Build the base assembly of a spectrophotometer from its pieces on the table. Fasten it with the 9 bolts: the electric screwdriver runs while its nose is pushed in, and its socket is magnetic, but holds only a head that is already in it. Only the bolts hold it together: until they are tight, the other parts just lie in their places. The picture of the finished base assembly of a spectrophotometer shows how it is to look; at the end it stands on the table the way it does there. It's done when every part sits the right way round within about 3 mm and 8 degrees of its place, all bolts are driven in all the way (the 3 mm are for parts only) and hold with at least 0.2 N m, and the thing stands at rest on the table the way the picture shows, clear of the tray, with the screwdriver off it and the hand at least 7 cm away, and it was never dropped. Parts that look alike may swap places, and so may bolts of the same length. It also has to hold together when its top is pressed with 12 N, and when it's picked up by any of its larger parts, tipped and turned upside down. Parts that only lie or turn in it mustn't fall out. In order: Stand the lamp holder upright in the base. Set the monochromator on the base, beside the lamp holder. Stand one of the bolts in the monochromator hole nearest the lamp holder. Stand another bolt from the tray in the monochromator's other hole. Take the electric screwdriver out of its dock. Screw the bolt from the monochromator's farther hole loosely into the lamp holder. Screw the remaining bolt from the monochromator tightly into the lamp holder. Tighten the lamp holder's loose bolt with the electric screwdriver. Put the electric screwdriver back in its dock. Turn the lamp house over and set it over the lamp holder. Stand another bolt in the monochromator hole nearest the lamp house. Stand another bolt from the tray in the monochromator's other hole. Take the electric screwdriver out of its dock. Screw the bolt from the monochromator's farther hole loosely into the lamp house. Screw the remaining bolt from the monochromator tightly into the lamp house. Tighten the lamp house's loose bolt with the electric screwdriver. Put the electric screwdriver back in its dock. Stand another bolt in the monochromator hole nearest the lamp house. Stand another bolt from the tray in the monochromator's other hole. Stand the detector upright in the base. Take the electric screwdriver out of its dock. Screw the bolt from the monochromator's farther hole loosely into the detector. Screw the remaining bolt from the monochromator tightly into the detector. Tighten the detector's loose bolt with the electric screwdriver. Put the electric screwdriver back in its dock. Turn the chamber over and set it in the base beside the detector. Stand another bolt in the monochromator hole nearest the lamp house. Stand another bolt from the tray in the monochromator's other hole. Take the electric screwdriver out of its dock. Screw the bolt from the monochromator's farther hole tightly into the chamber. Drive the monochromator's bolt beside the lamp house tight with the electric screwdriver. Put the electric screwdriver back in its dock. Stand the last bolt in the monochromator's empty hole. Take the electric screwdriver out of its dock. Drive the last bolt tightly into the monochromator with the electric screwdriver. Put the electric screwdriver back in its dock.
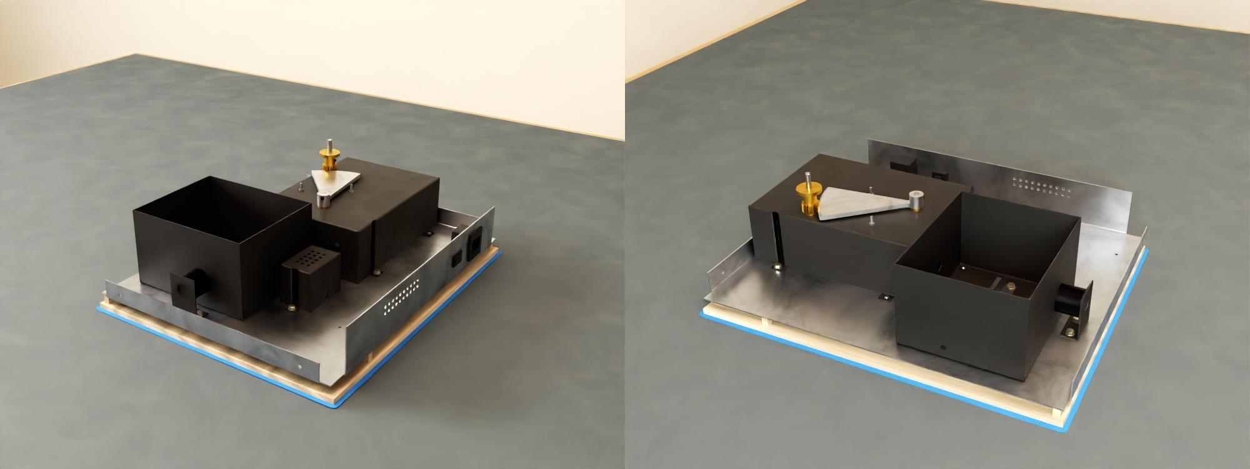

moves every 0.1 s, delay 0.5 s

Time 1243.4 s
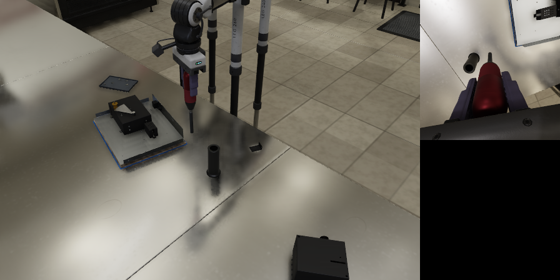C540 R484646476500600500451500587035e532588553

R464500525501512500500
R464501524501511500500
R464500525500511500500
R464500525500511500500
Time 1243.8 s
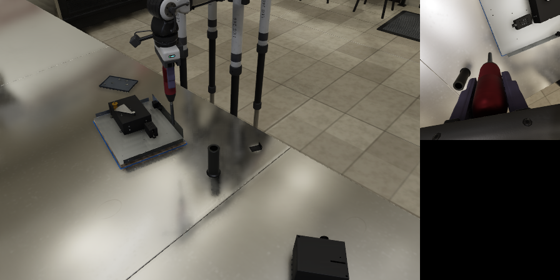C540 R468646487500600500466500594035e532589552

R465499525501512500500
R466500525501512500500
R466500526500511500500
R465500526500511500500
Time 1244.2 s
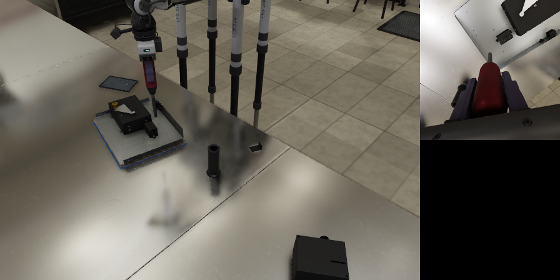C540 R452647497501600501483500599035e527588549

R464500526500511500500
R463501525501511500500
R463501525501512500500
R464502524500511500500
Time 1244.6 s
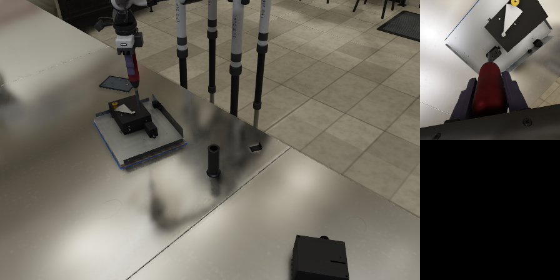C540 R437648508501600501501499600035e520587545

R466505524500511501500
R470512521501510501500
R475521517501508500500
R480528513500506500500
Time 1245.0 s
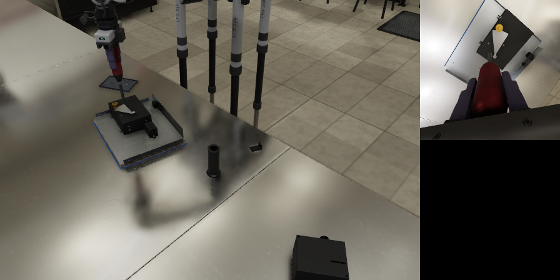C540 R420648519502600501518498598035e509587540

R486530510500504500500
R492527506500503500500
R497519503
R500511502
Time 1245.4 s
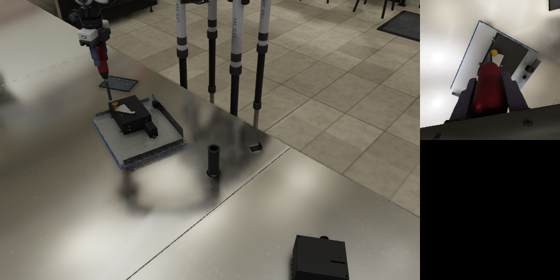C540 R406653529501600502534498594035e497588536

hold
R500500500
hold
hold
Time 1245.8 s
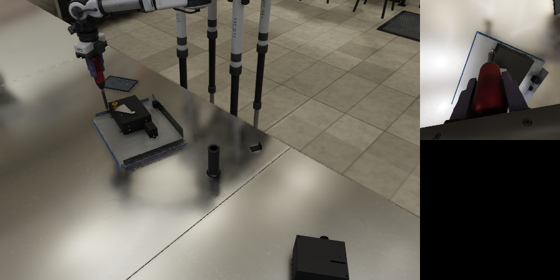C540 R401665532502600502539498592035e490594533

hold
hold
hold
hold
hold
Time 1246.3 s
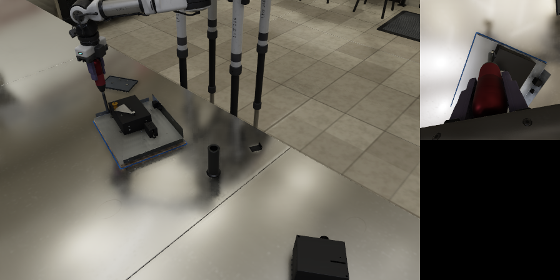C540 R401667532502600501539498592035e489596533

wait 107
R501500501
R502502502
R503505502
R503508502500500501500
R503509502
R503508502
R502505502
R501502501
R501500500
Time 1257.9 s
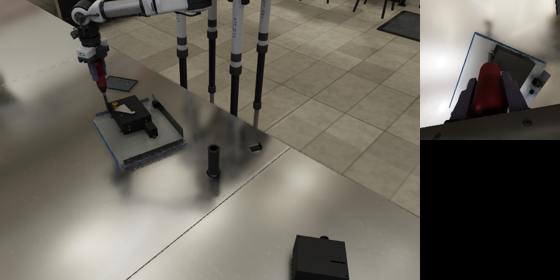C540 R402669533502600501539498592035e490597533

R501499500
hold
hold
hold
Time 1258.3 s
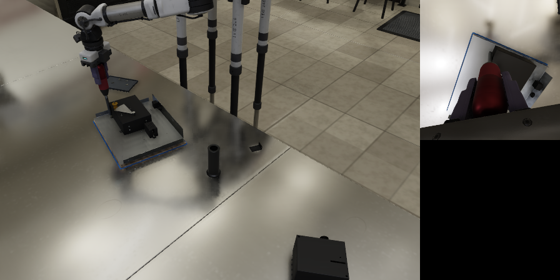C540 R402673534501600501539498592035e491598532

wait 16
R500499499
hold
hold
hold
hold
hold
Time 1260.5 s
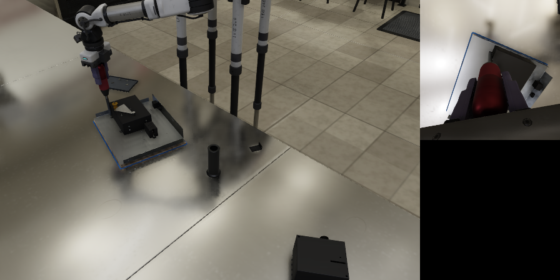C540 R403673534501600501539498592035e491598532

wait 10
R498499499501500499500
hold
hold
hold
hold
hold
hold
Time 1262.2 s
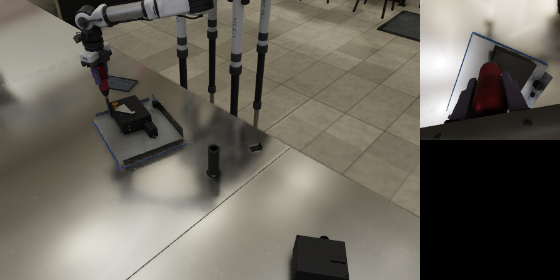C540 R402673534502600502539498592035e491599532

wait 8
R500500500
R500502500
R500505500
R500505500e500508500
R500498500e500500500
hold
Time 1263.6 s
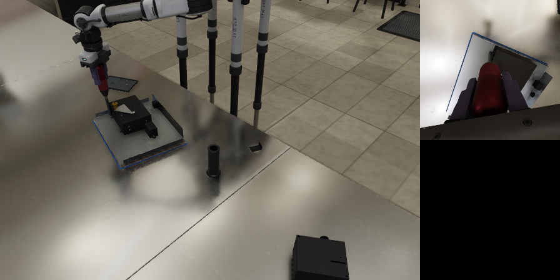C540 R402673533502600502539497592035e490599532

hold
hold
hold
R500499500
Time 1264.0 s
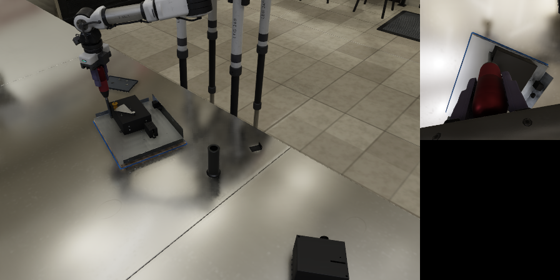C540 R402674534502600503539497592035e490600532

hold
hold
hold
hold
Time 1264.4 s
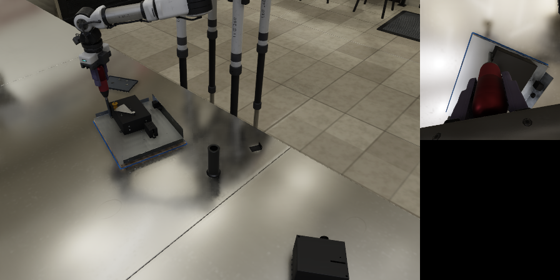C540 R402674533502600502539497592035e490599532

hold
hold
hold
hold
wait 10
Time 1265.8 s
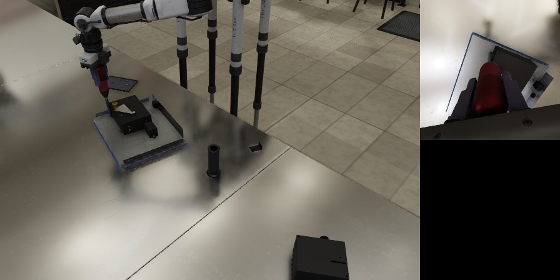C540 R402674533502600502539497592035e490599532

hold
hold
hold
hold
hold
R500500500
R500501500
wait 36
R500499500
R500498499
hold
R501499500
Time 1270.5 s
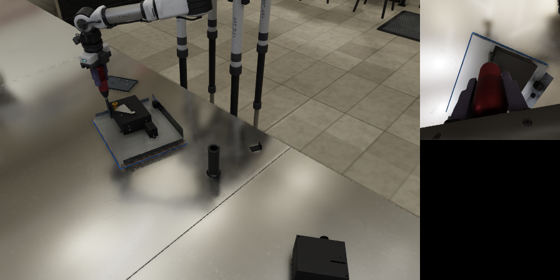C540 R402674533502600502539497592035e490600532

hold
R500499501
hold
hold
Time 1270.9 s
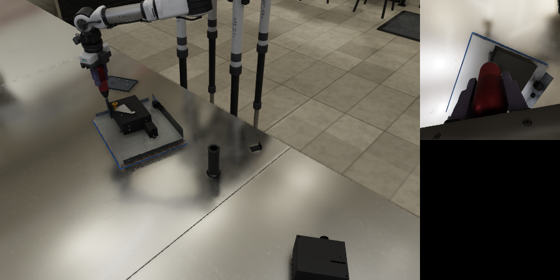C540 R402674533502600502539497592035e490599532

R499499500
hold
R500499500
R501499500
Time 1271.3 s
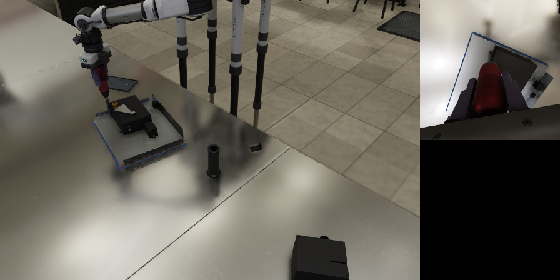C540 R402674533502600502539497592035e490599532

R502499500
hold
hold
R499499501
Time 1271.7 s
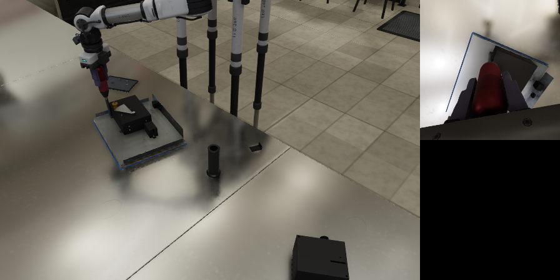C540 R402674533502600502539497592035e490599532

hold
R499499500
R500499499
R500499499
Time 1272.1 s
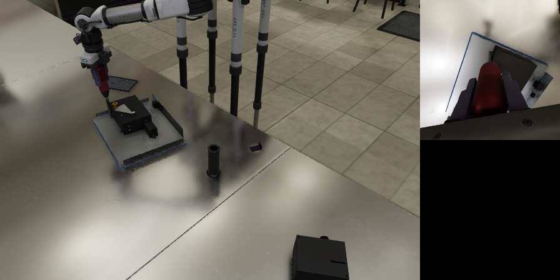C540 R403674533502600502539497592035e491599532

R501499499
R501499500
R501499501
hold
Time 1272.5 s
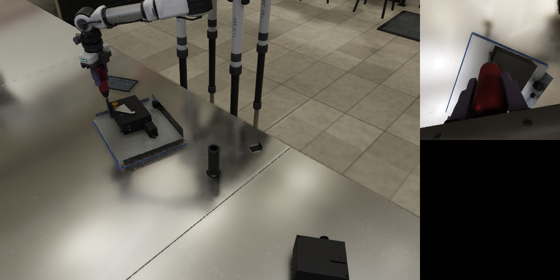C540 R402674534502600502539497592035e490599532

hold
hold
hold
hold
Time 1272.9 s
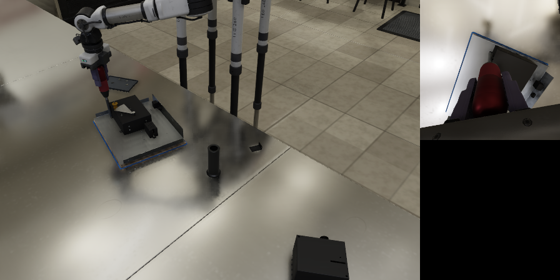C540 R403674533502600503539497592035e491600532

hold
hold
hold
hold
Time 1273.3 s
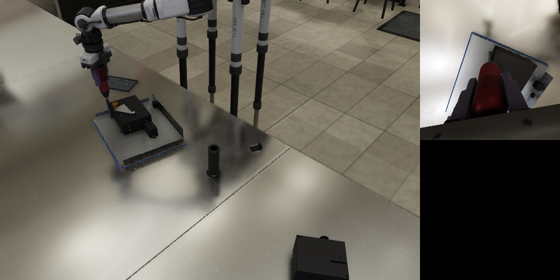C540 R403674534502600502539497592035e491599532

hold
hold
hold
hold
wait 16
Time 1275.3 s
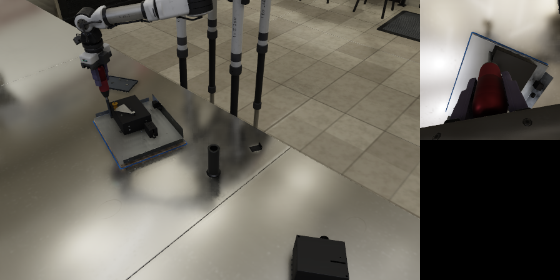C540 R403674534502600502539497592035e491599532

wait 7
R499500500
hold
R499499501
hold
R499499500
hold
hold
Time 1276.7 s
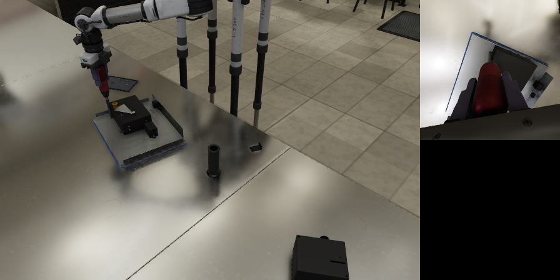C540 R403674533502600502539497592035e490600532

hold
hold
hold
R500499500500500501500
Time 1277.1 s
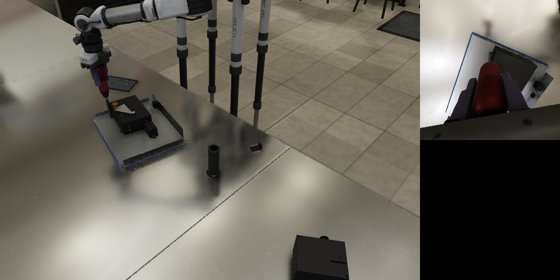C540 R402674534502600502539497592035e490600532

hold
hold
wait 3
R500499499
R501499499
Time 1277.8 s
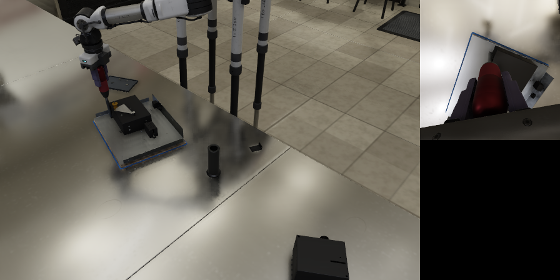C540 R402675534502600502539497592035e490600532

R501499500
hold
R500499501
R499499501
hold
R499499500
hold
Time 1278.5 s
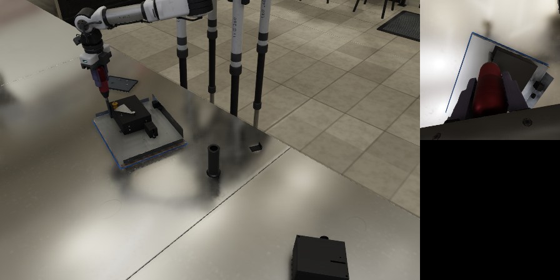C540 R402675533502600503539497592035e491600532

R500499500
hold
hold
hold
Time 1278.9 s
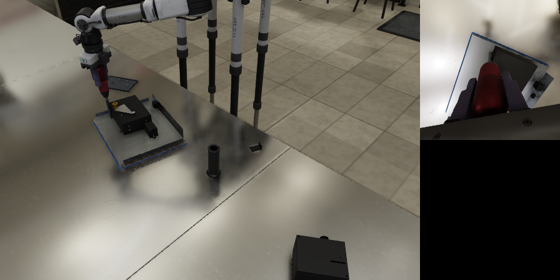C540 R402675534502600502539497592035e490600532

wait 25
R500498500
R500497500
R500496500
R500494500
R500491500
R500488500
R500487500
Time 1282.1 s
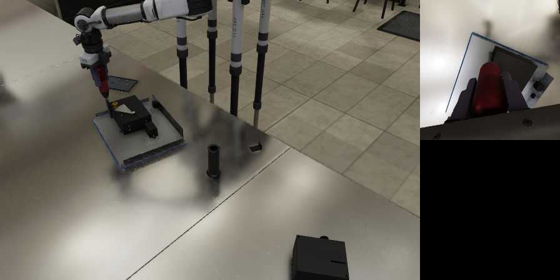C540 R402675534502600502539497592035e490600532

R500487500
R500489500
R500492500
hold
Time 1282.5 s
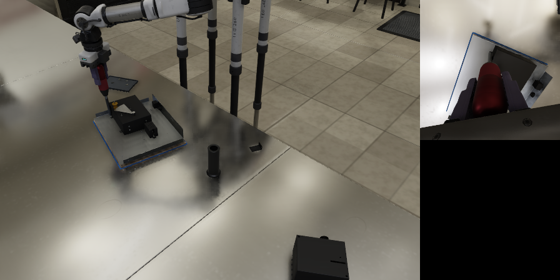C540 R402672534502600502539497592035e491599532

hold
hold
hold
hold
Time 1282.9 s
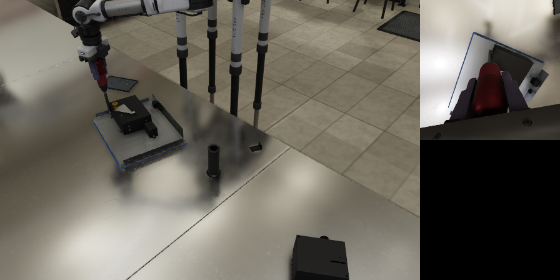C540 R402668534502600502539497592035e491596533

hold
hold
hold
hold
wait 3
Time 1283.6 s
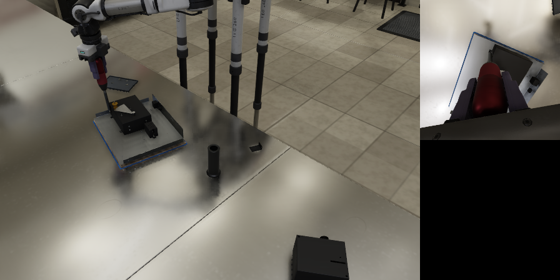C540 R402667534502600502539497592035e491596533

hold
hold
hold
hold
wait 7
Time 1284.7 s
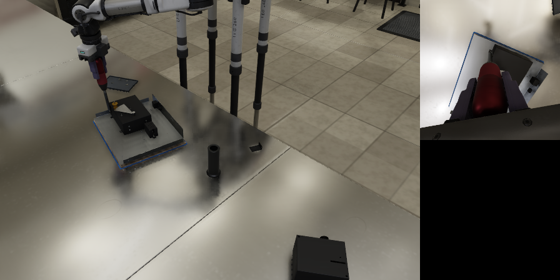C540 R402667534502600502539497592035e491596533

hold
hold
hold
hold
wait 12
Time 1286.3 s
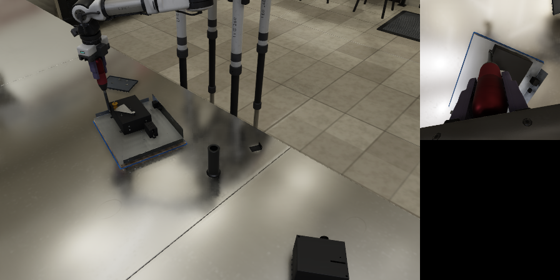C540 R402667534502600502539497592035e491596533

hold
R500496500
R500493499
R501487497500499500500
R503481496500497500500
R509474493500494500500
R515472489499490500500
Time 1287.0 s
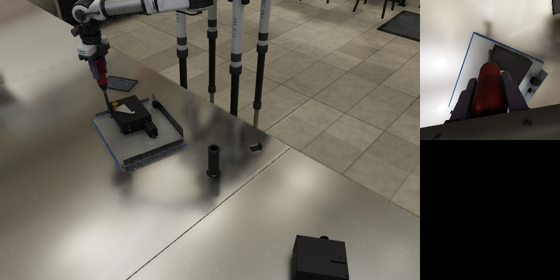C540 R402667534502600502539497592035e491596533

R523476486499486500500
R529483483500483500500e528498507
R532490480500481500500e531510505
R533497478500480500500
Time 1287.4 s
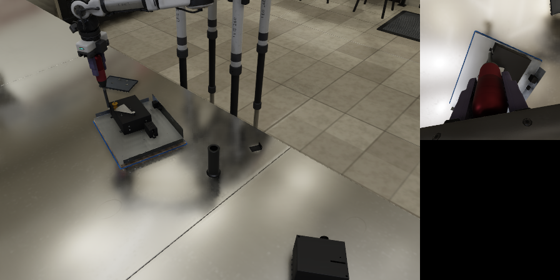C540 R403662532502600502537497593035e492594534

R533501478500479500500
R534503479499479500500
R534507479499479500500
R533510479500479500500
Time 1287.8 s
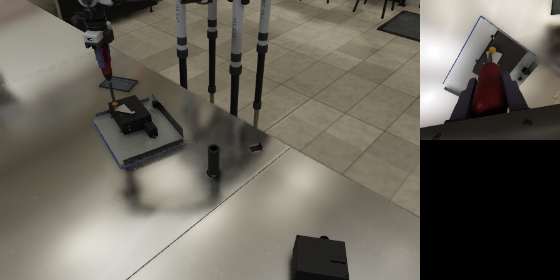C540 R412652527501600502518498598035e501589537

R532513479500479500500
R532515480500480500500
R529514482500482501500
R526512484500484500500
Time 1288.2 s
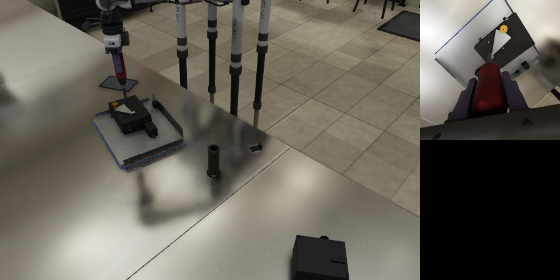C540 R427652517500600502487498599035e514591541

R519509488500489500500
R512506492500493500500
R505503496500496500500
R502500499
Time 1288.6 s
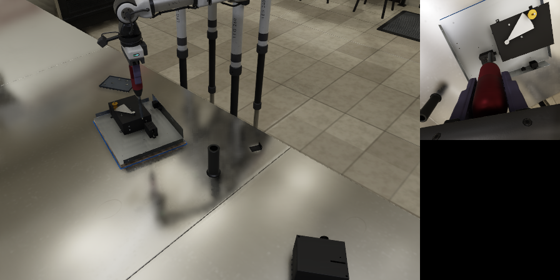C540 R440657509499600502460498591035e524593545

hold
hold
hold
hold
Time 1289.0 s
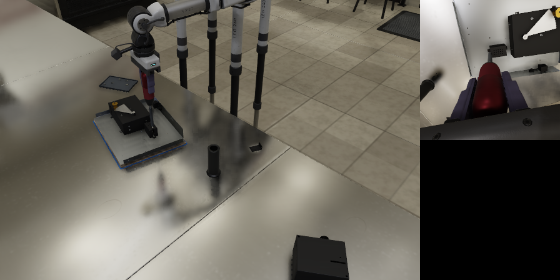C540 R450663503498600502441498580035e529595547

hold
hold
hold
hold
hold
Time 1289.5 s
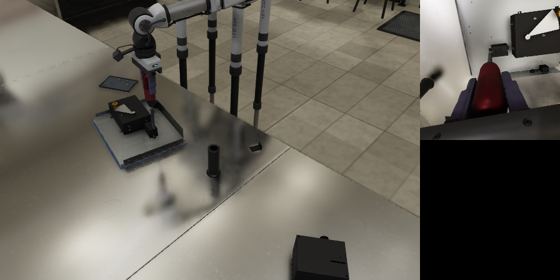C540 R451663503498600502440498580035e529595548

hold
hold
hold
hold
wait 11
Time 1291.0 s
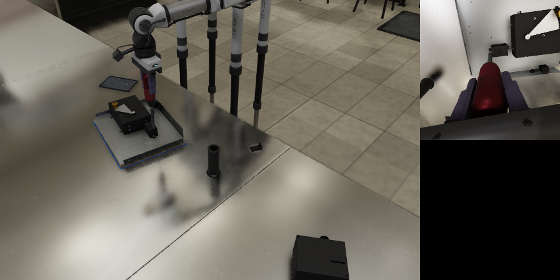C540 R451663503498600502440498580035e529595548

hold
hold
hold
hold
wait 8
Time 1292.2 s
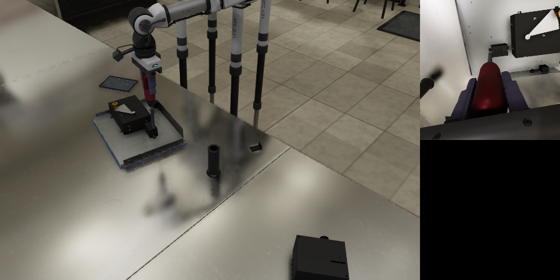C540 R451663503498600502440498580035e529595548

hold
hold
hold
hold
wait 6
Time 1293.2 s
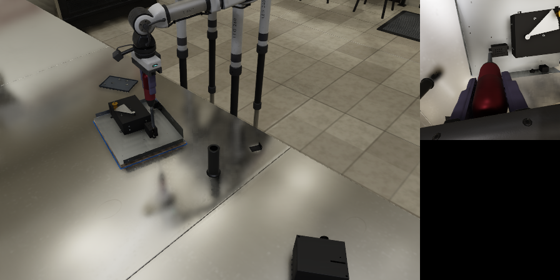C540 R451663503498600502440498580035e529595548

hold
hold
hold
hold
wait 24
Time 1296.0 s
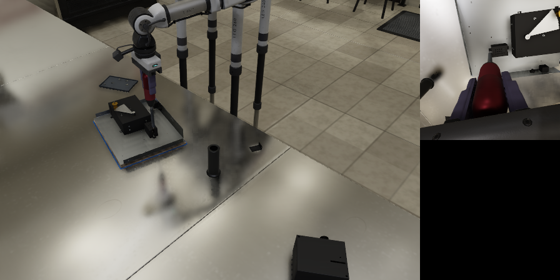C540 R451663503498600502440498580035e529595548

hold
hold
hold
hold
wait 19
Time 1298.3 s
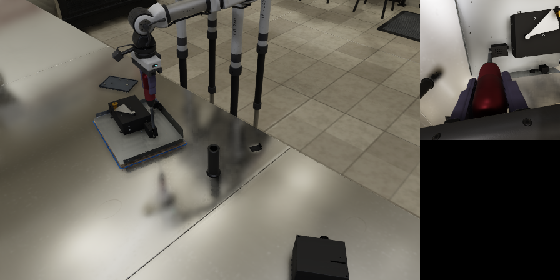C540 R451663503498600502440498580035e529595548

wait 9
R499499499
R498499498500500499500
hold
hold
hold
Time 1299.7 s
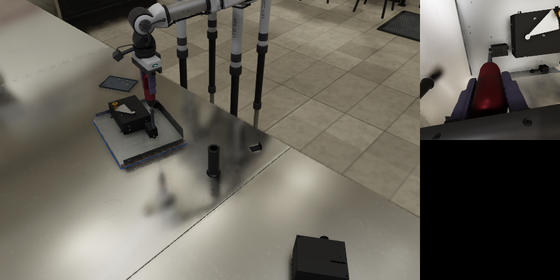C540 R451663503498600502440498580035e529595548

hold
hold
hold
hold
